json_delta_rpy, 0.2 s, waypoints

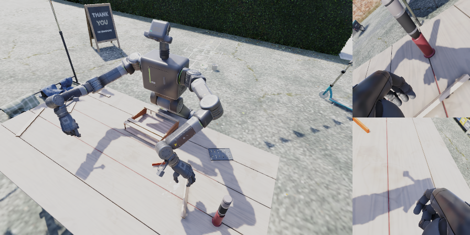R 563 -259 127, -29 -1 -96, 51 85 -16, 28, tips 16 17 107, 17 76 108, 6 43 74, -10 40 66, -21 39 59. L 519 434 107, 0 0 -100, 24 -97 0, 42, tips 15 -20 124, 21 -75 125, 4 -79 125, -12 -77 122, -28 -79 110. Base. Camera 983 611 948, -68 -35 -65, -49 87 5

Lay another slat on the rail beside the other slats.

{"right": {"position": {"x": -0.3, "y": 0.1, "z": 0.2}, "rotation": {"roll": -0.5, "pitch": 0.2, "yaw": 0.0}, "grip": 0.28, "index": {"index_x": 0.0, "index_y": 0.1, "index_z": 0.0}, "middle": {"middle_x": 0.0, "middle_y": 0.4, "middle_z": 0.0}, "little": {"little_x": 0.1, "little_y": 0.0, "little_z": 0.0}}, "left": {"position": {"x": -33.6, "y": 6.2, "z": -33.4}, "rotation": {"roll": -0.3, "pitch": 0.2, "yaw": -0.2}, "grip": 0.45, "thumb": {"thumb_x": 0.0, "thumb_y": 1.9, "thumb_z": 0.2}, "index": {"index_x": 0.0, "index_y": -0.8, "index_z": -0.2}, "middle": {"middle_x": 0.0, "middle_y": -0.1, "middle_z": 0.7}, "ring": {"ring_x": 0.0, "ring_y": 0.6, "ring_z": 0.0}, "little": {"little_x": 0.0, "little_y": -1.0, "little_z": 0.0}}, "base": {"forward": 0.8, "left": 0.0, "turn_left": 0.0}}
